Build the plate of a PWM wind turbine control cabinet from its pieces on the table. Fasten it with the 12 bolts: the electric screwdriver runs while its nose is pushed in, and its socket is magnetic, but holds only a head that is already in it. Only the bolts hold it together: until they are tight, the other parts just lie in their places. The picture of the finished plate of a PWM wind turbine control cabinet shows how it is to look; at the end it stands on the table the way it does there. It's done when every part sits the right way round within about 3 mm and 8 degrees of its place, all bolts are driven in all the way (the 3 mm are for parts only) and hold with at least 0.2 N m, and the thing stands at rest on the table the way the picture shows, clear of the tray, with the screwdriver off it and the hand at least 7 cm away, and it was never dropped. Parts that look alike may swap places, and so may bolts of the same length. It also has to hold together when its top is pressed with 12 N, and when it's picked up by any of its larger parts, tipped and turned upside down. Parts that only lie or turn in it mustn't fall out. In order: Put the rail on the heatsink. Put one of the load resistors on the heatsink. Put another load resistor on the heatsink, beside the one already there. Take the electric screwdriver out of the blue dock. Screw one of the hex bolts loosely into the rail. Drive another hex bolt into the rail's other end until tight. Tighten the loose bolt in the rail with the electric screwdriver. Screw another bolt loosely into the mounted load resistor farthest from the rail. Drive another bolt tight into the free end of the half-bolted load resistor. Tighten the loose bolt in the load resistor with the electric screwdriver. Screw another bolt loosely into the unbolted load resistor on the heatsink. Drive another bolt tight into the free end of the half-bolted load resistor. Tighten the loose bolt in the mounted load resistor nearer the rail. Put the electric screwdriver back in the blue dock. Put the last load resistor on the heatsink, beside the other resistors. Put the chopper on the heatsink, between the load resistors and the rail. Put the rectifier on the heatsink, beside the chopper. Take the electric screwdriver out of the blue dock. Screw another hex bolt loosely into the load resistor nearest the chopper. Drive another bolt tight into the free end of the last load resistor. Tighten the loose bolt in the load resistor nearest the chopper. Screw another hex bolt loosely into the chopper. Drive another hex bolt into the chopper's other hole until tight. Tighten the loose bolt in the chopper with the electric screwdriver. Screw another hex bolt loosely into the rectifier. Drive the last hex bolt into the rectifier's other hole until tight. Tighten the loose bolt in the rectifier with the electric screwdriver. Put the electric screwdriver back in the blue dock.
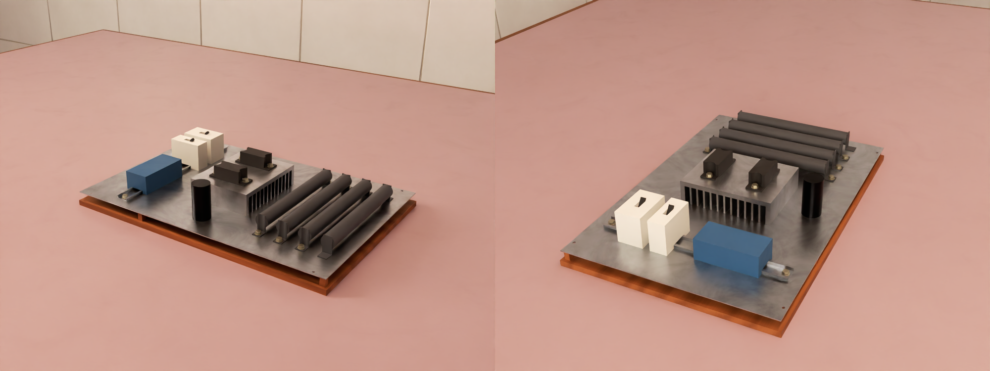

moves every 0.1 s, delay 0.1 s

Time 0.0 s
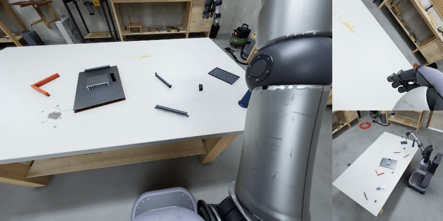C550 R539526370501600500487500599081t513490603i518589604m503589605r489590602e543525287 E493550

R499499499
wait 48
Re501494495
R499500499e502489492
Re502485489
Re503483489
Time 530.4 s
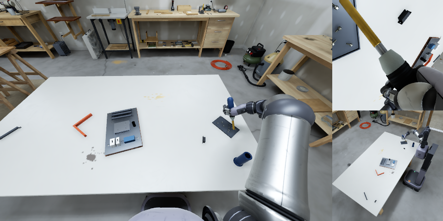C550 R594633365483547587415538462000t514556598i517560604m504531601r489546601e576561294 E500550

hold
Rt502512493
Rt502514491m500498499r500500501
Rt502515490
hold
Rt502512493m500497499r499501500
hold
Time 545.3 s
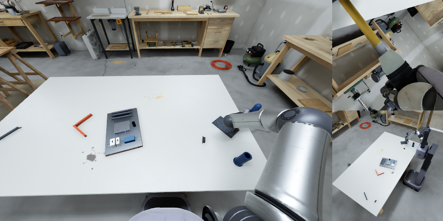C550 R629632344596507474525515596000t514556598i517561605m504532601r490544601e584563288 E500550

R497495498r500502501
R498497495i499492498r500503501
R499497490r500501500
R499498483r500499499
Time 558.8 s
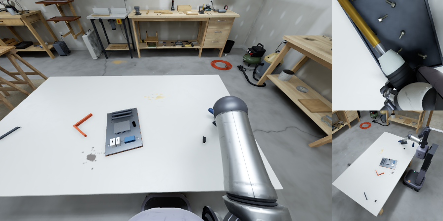C550 R599654375557505582482598506000t514556598i518560604m504531601r490544600e548569305 E500550

hold
R500499499
R499499501t503511493
R499499501503501499500
R499497500508503495500
R500496498511504493500
R501495496
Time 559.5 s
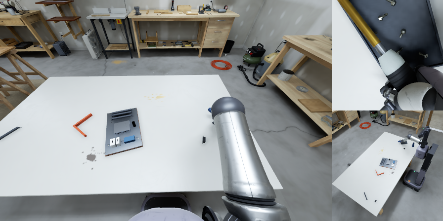C550 R598654375558502581483598509000t514556598i518560604m504531601r490544600e546570305 E500550

R501496495
hold
hold
hold
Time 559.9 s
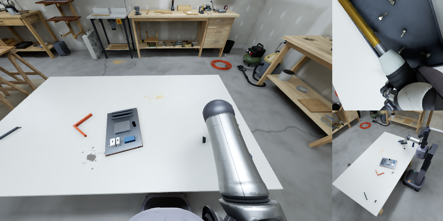C550 R599653374560493579488598517000t514556598i518560604m504531601r490544600e542573305 E500550

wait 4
R500499499
R498499501500500500500
R498498500505502497500
R498496498510504494500e485516500
R499495496510504494500
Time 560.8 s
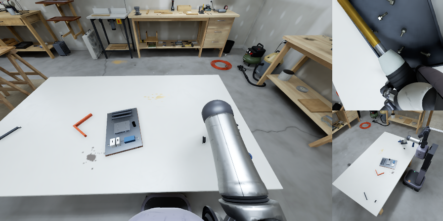C550 R599653374561492579489598518000t514556598i518560604m504531601r490544600e540574306 E500550

R501496495
hold
R501498496
R501499497501500500500
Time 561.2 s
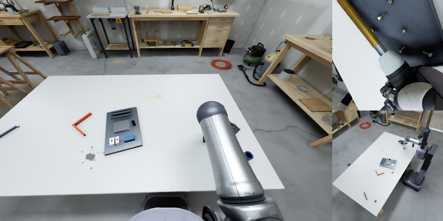C550 R599649373563482576495596527000t514556598i518560604m504531601r490544600e537575306 E500550

hold
R501499498
hold
hold
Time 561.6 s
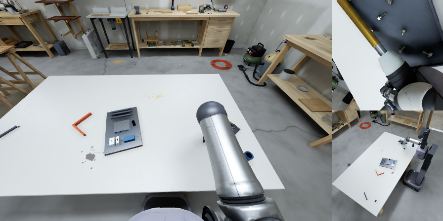C550 R599649373563481575496596528000t514556598i518560604m504531601r490544600e537575306 E500550

hold
R499499500
R498499501501500499500
R498497500506502496500
R498496499510504493500
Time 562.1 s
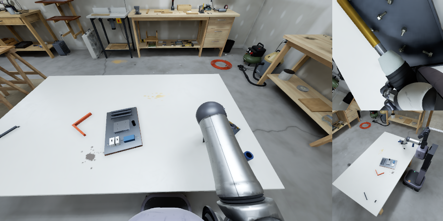C550 R599649374563480575496596529000t514556598i518560604m504531601r490544600e537575306 E500550

R499496496509504494500
R501496495
R501497496
hold
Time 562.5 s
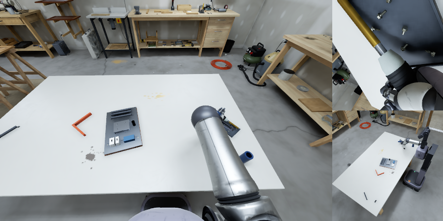C550 R599648373564470570503593537000t514556598i518560604m504531601r490544600e534580305 E500550

R501499498501500500500
hold
hold
hold
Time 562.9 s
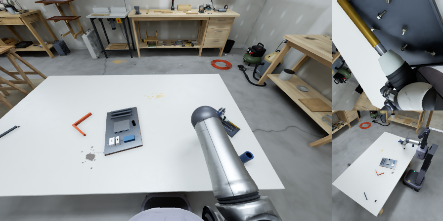C550 R599648373565469570503593538000t514556598i518560604m504531601r490544600e534580305 E500550

hold
R500499499t502511494
R499499500
R498498500502501499500t502511493
R498496499508503495500t503514491r500500501
R499495496511504494500
R501496495509504495500t503512493
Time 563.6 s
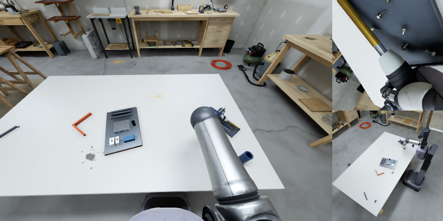C550 R599648373565467568505592540000t514556598i517560604m504531601r490544601e533581305 E500550

R501497494t502511493r500501500
R501499496502501499500r500502500
R501499497t502513492r500501500
Rt502511493r500498499
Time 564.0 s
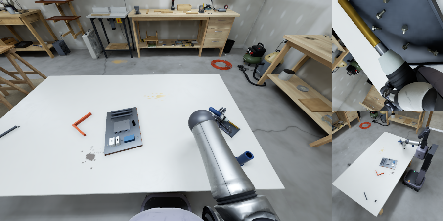C550 R599647371565458563511588546000t514556598i517560604m504531601r489546602e532584305 E500550

Rr501496499
hold
Rr500499500
Rr500502501
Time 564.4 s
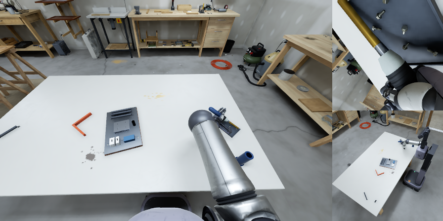C550 R599647371565458563511588547000t514556598i517560604m504531601r490544601e532585305 E500550

R500499499
R499500500
R499498500504501497500r500499499
R499496498509504494500r500498499
R499496496510504493500
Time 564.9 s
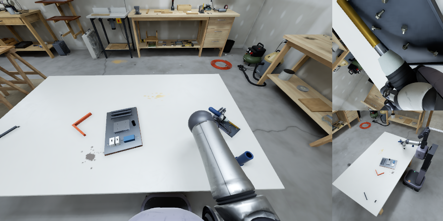C550 R599647372565456562513587548000t514556598i518560604m504531601r490545601e532585305 E500550

R500497494r500498499
R501498494504501498500
Rt503511493r500499500
hold
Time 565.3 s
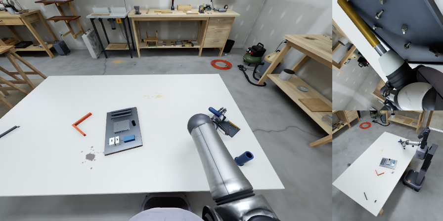C550 R599646370565448556519582555000t514556598i517560604m504531601r490544600e532589304 E500550

hold
Rr500501500
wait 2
R501499498r500498499
R500499500
R499499501
R498498501
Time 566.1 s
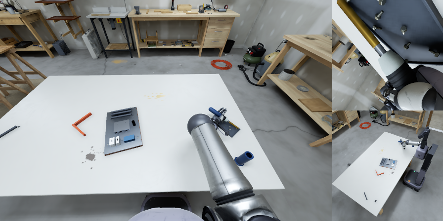C550 R599646370565448555519581555000t514556598i518560604m504531601r490544600e532589304 E500550

hold
R497497501497499502500
R498497501494497504500
R498499502489495507500
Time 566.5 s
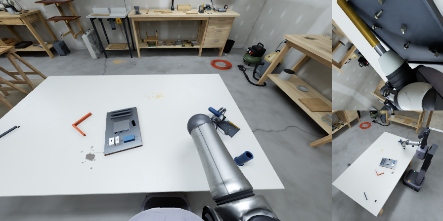C550 R598646371565448556518582554000t514556598i518560604m504531601r490544600e531589304 E500550

R500501502485493510500
R500502503483493511500
R501503503482492512500r500500501
R500504503481492512500
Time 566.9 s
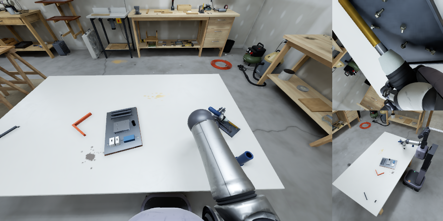C550 R598647372565463566508590543000t514556598i518560604m504531601r490544600e531583305 E500550

R499504502481492512500r500501500
R499504502480492512500r500502500
R498505502480492512500
R498505502481492512500r500498499
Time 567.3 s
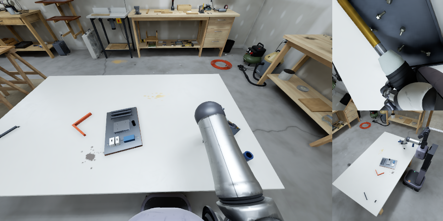C550 R598650374562486577493597524000t514556598i518560604m504531601r490545601e536574306 E500550

R498504502481492512500t502510494
R497504502481491513500
R497503502482491512500
R497502501485493511500t502511493
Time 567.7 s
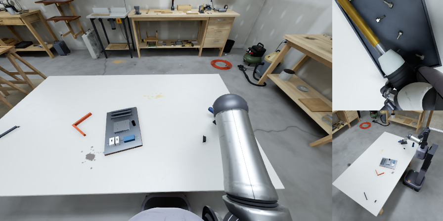C550 R598653375555511583479598501000t514556598i518560604m504531601r490544600e549565304 E500550

R498500501488494508500
R500500501
R502500500
R503501498
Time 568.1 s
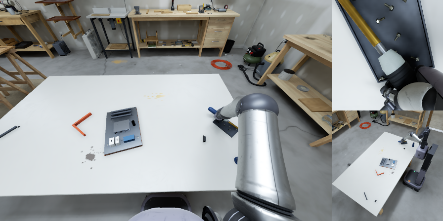C550 R597655375548528583470594486000t514556598i518560604m504531601r490544600e563563300 E500550

R503500496
hold
hold
R502499496504502497500
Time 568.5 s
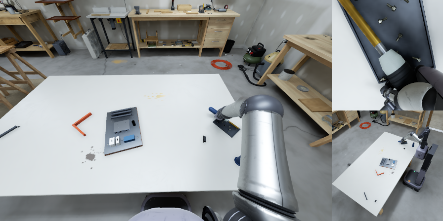C550 R598655375547529583469594485000t514556598i518560604m504531601r490544600e565563300 E500550

R502497496509504494500
R502496496513505491500
R503493496516506490500
R503493496517507490500e454517510
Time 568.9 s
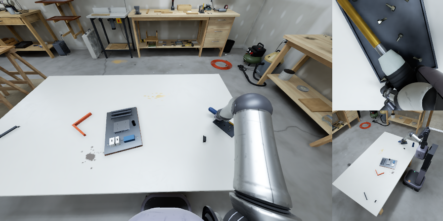C550 R598654375551521583473596492000t514556598i518560604m504531601r490544600e557564302 E500550

R504492496517507490500
R504493495517507489500
R503493495517507490500
R501494497513505492500
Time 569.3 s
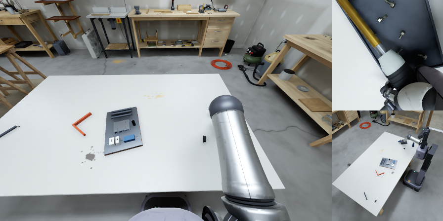C550 R599651374559501581484598511000t514556598i518560604m504531601r490544600e544569305 E500550

R499495499
R498496500507502496500
R499495499507502496500
R499496497506502496500
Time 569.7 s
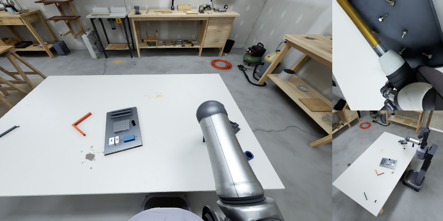C550 R599650374562488578492597522000t514556598i518560604m504531601r490544600e536574306 E500550

R500496496r500500501
R501497496502501499500
hold
Rr500501500
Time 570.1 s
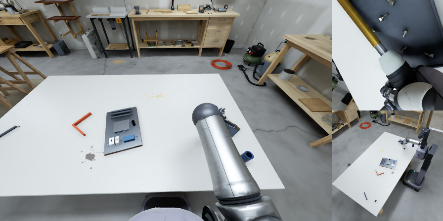C550 R599649373563481576496596527000t514556598i518560604m504531601r489544601e534577305 E500550

Rr500502500
R500499498r500501500
Rr501498499
Rr501496499
hold
Rr500498499
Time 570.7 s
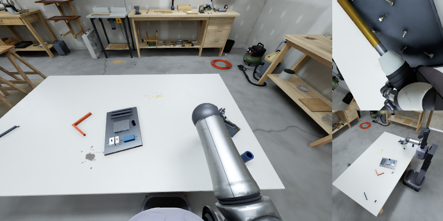C550 R599649373563481575496596528000t514556598i518560604m504531601r490544601e534577305 E500550

R499498498r500501500
R499497499r500502501
R497495500r500501500
R496492500r500499500
R493485501r500498499
R492480500
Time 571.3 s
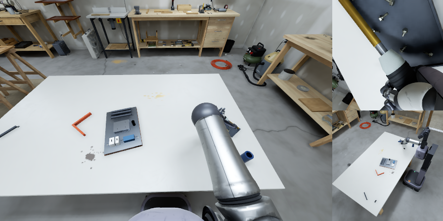C550 R599648373563481575496596527000t514556598i518560604m504531601r490545601e533576305 E500550

R493480500
R495484500
R496489500
R498490500500500501500
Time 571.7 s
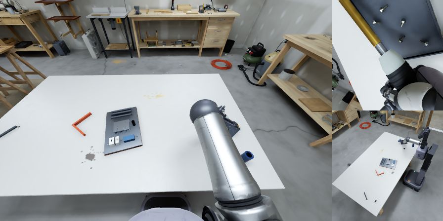C550 R597643373563481575496596528000t514556598i518560604m504531601r490544600e531572305 E500550

R500486499500499504500
R501480497500497507500
R504475493499495512500
R505474488498493516500
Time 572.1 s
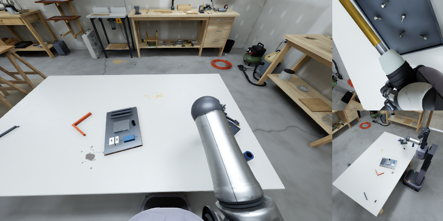C550 R597640373563483576492596528000t514556598i518560604m504531601r490544600e532567304 E500550

R507479483498491520500
R508486479498490523500e572452476
R509491478498490524500
R509493478497490524500
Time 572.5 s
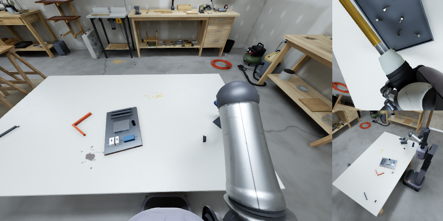C550 R600634369559496581472593524000t514556598i518560604m504531601r490544600e547551300 E500550

R509493477497490524500
R509494477496489524500
R510494478496490522500
R511494479496490521500e571507443
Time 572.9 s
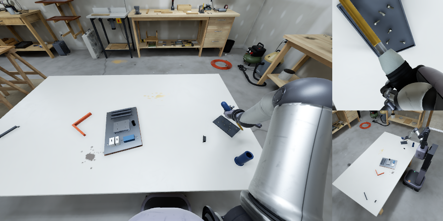C550 R602633362549513586447583517000t514556598i518560604m504531601r490544600e572543287 E500550

R511494479496491520500
R512495478494491520500
R512496476492491521500
R511497475491490522500
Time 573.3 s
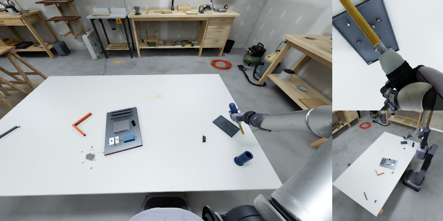C550 R606632356535526590428569508000t514556598i518560604m504531601r490543600e589545273 E500550

R511496475490490522500
R512496476491490521500
R511496480492491518500
R509497484494493514500r500501500
